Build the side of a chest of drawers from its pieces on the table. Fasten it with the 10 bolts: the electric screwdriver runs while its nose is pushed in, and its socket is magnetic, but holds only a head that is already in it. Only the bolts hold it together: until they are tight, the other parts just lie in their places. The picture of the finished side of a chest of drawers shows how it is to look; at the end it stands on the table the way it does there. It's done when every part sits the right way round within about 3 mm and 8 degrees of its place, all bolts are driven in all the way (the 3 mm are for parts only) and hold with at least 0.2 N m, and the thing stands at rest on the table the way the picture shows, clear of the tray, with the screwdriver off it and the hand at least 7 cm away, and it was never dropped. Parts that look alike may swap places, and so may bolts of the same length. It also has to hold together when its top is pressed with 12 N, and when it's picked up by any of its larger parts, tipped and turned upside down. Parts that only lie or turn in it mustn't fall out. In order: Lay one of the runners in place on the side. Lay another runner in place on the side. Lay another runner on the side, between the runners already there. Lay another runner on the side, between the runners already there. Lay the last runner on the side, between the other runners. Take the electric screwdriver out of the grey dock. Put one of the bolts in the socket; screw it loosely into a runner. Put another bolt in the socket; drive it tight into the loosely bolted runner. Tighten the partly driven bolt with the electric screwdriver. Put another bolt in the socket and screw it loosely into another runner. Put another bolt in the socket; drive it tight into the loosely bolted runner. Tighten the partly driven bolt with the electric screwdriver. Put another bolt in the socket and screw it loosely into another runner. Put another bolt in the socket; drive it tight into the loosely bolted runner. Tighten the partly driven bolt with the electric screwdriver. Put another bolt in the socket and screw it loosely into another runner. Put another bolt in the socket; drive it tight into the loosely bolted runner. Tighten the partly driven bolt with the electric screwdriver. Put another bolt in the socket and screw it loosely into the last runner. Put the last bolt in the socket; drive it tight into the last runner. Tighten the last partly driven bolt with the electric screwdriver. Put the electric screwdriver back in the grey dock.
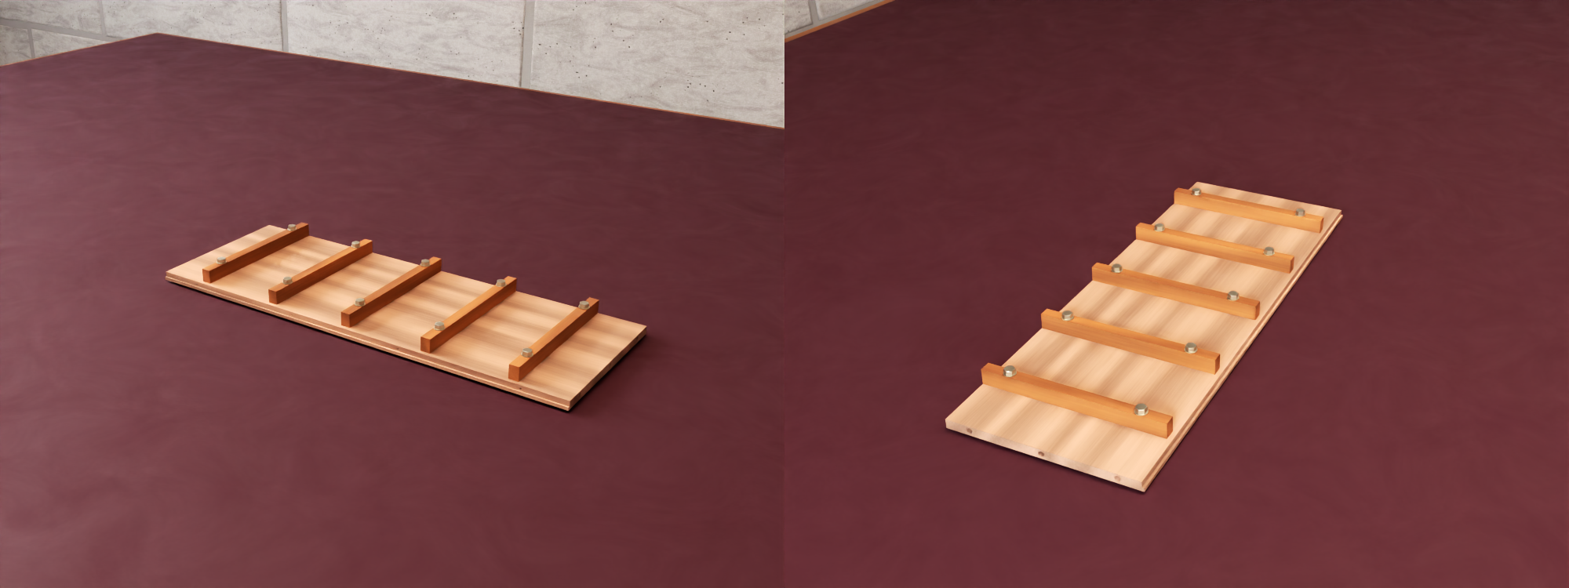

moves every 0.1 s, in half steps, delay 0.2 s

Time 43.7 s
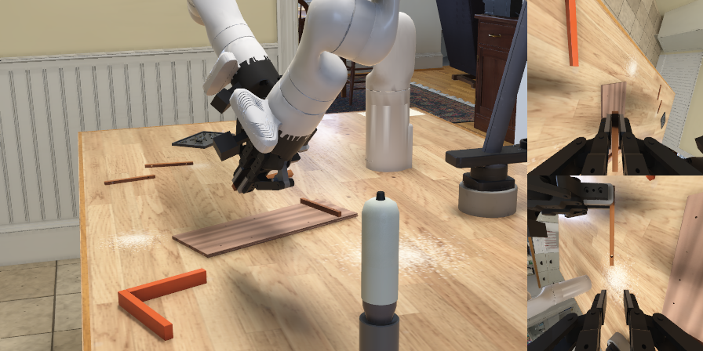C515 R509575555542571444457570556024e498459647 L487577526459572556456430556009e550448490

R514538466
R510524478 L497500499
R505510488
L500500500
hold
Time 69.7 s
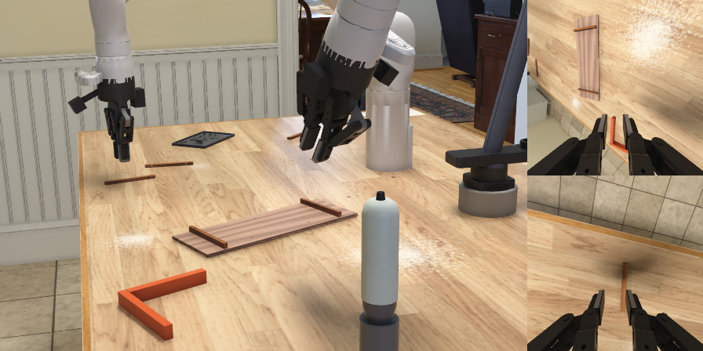C515 R423596648499600499456500590030e485469653 L513562516471589535555546430022e593442468

R496508506
hold
hold
R500500500
hold
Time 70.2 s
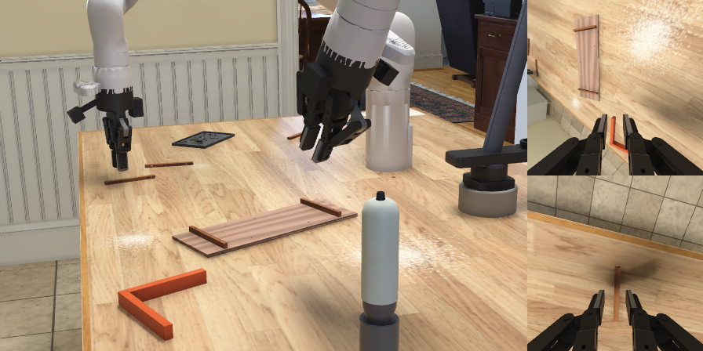C515 R421601651499600499456500590030e482472655 L513562516471589535555545430022e593442468

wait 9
R495504497
R488508495500502500500
R481516494
R477520493500504500500
R479524494
R486524496500502500500
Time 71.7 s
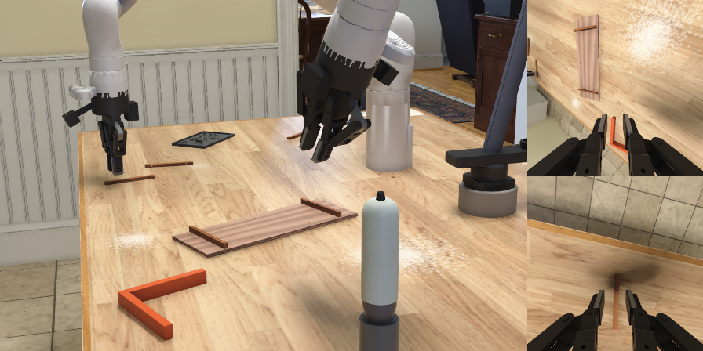C515 R418603650499600499457500590030e480475654 L513562516471589535555545430022e593442468

R493518498
R498512501
hold
hold
R502500499500500500470
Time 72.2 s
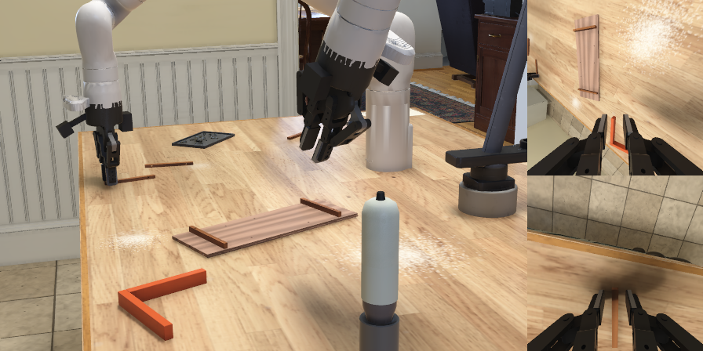C515 R416608649499600499459500591030e477479653 L513562516471589535555545430022e593442468

hold
hold
hold
hold
hold
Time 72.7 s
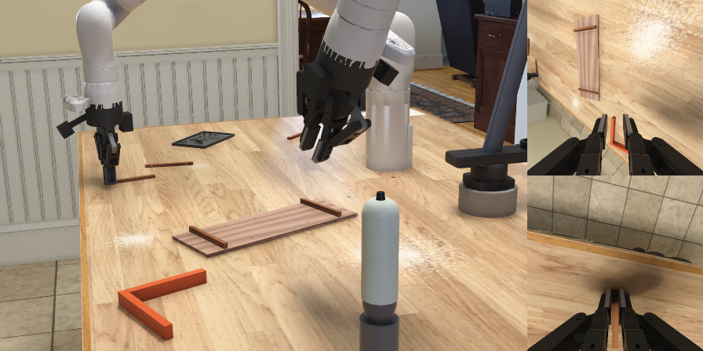C515 R416608649499600499459500591009e477479653 L513562516471589535555546430022e593442468

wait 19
R500498500 L498500501500500500505
R502488499 L499500504497496499500
R504474494 L499502509497492497500
R513454487498502501500 L497504518494484494496
R522442482497502499500 L495504523491476490500
R527450479492506496500 L496502527489476491500
R532468475489510493500 L495500523491478492500
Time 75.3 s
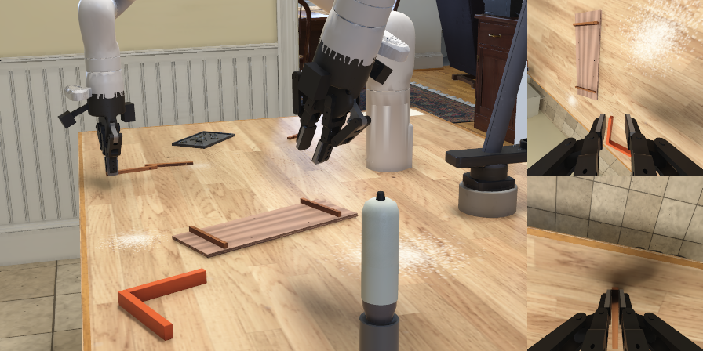C515 R417603648499600499459501591009e480476653 L513562518472591531561542433027e592440475

R536480476489510493500 L496502520491478492500
R534478470486510496500e521478506 L496502520493480492500e485494545
R534484470486512494500 L496500520493480492500
R535490472486514494500 L495500518493480492500
R535488472484514495500 L496502520493480492500e475500521
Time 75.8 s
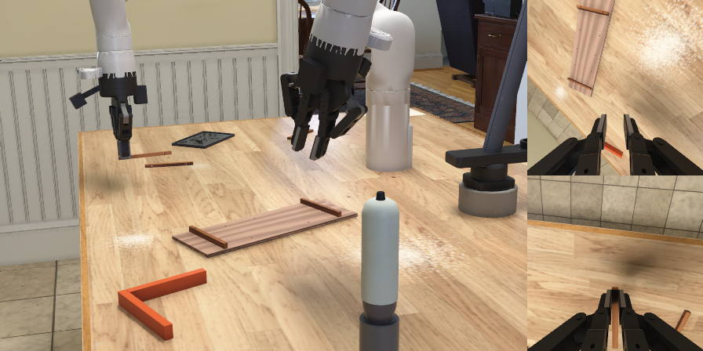C515 R427593640502599488468512594009e486468655 L511563525475595517578531446024e588437491

R538484467482514495500 L497502522494480489500
R541486466482514495500 L497502522494480489500e469502521
R545484462482514495500 L497502524494478487500
R550482461478518497500 L497502528494472487500e459506528
R557480454474520498500 L496504533493470485500e452508534
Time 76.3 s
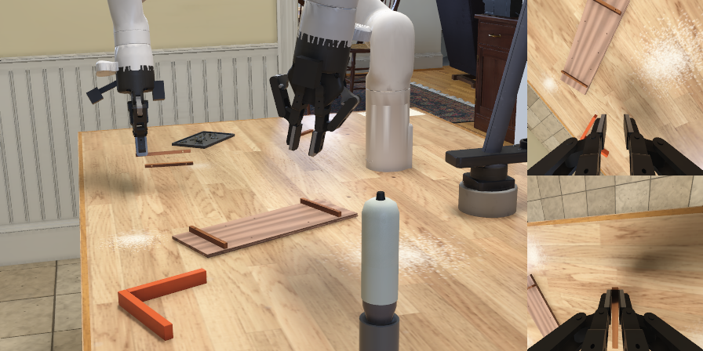C515 R436590632504597474480526594009e491462659 L510564530481598508589521459024e580437496

R562478451472522497500 L495504535494468483500
R561476449472522499500 L495504535496468480500
R561476449472522499500 L494504533498468482500
R559478449473522500500 L497504535498468482500
R553480456473520502500e525488565 L496504533499470484500
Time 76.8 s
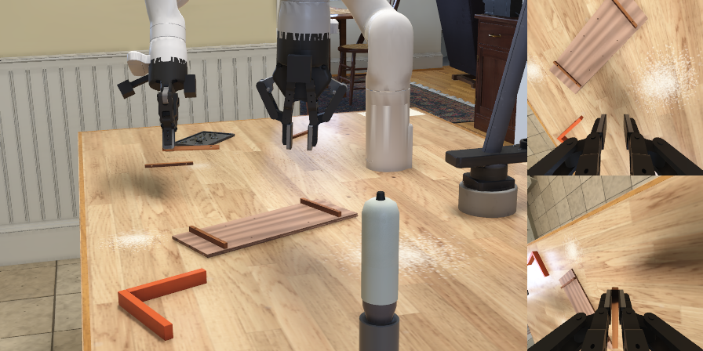C515 R451584620499588453498547588009e501455668 L508564539495600500599505486024e567440503

R548482459475518502500e516500581 L495504531501472483500
R543482465478516503500 L493504532503470482500
R540484468482514504500e503512575 L494504533503468482500
R528488476486510502500 L495504537503468482500
R518492486490506501500 L495504535505468484500
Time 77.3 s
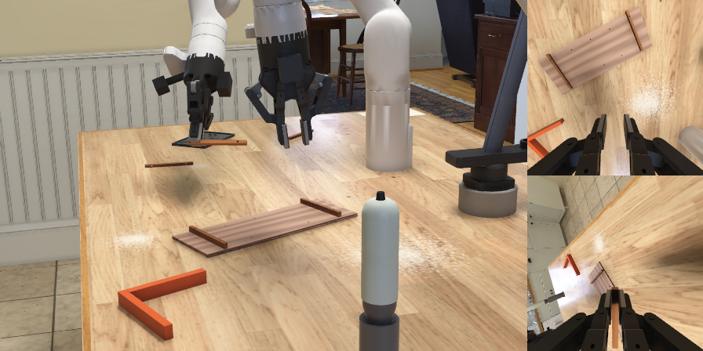C515 R466578607487575435513566574009e507452684 L506566548513599502598487518024e553445507

R508496493 L495504535507466483500
L495502535509466482500
L495504535509468482500
L493504536510468484500
L493504538512466484500
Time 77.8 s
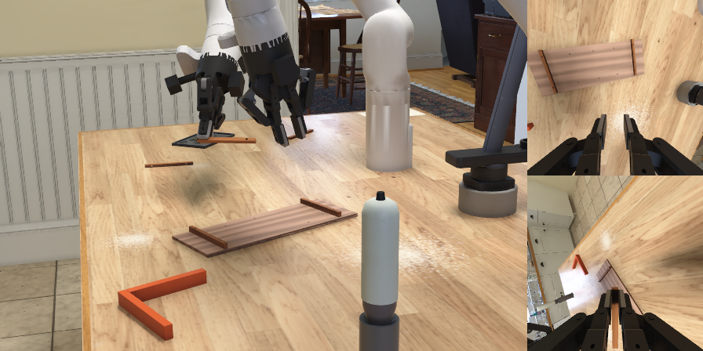C515 R469577604483571431515571569009e507454693 L504566558526596513584470545024e543451509

L493502536512466486500
L493502536513466487500
L493502536515466487500
L495504535515468487500
L493502538515468489500
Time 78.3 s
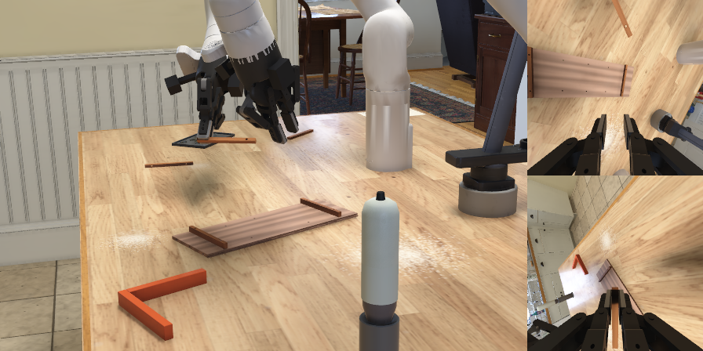C515 R469577604484571431515571569009e507454693 L503567566532590530564456563024e536455508

L493502538516466491500
L493502536516466491500
L492502534518466492500
L493502536518466492500
L491506539517468494500
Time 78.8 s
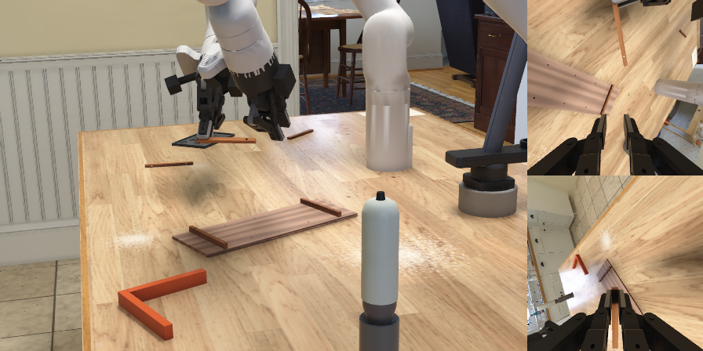C515 R469577604484571431515571569009e507454693 L501568577528580553535440572024e534457504

L493514544516472497500
L496534552512482498500
L496552560506490500500
L501556561
L502548552
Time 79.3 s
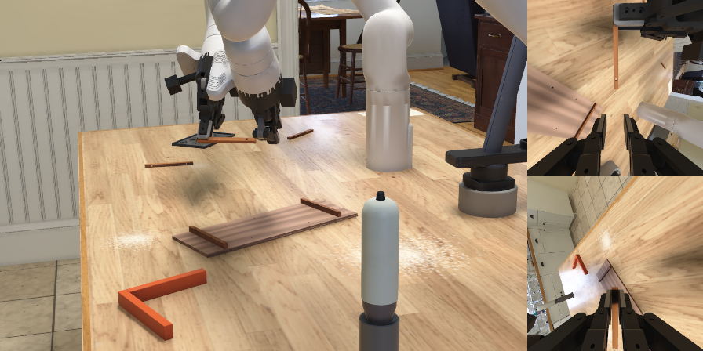C515 R469577604484571431515571569009e507454693 L499574589517571568515430569024e530460499

L500536538
L500522525
L500510513
hold
hold
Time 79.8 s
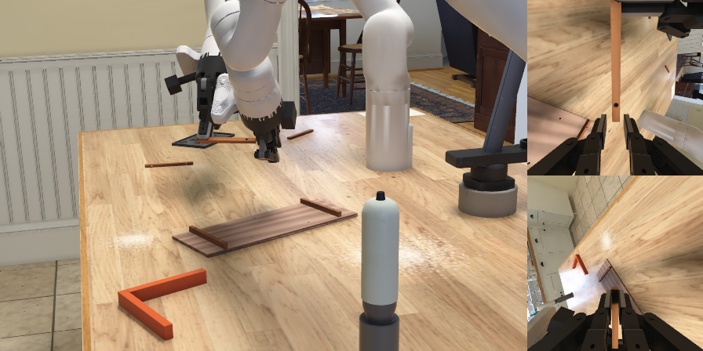C515 R469577604484571431515571569009e507454693 L499584599516571569514429569024e521468505

hold
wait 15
L497498499
L493496498
L482490495
L471486495
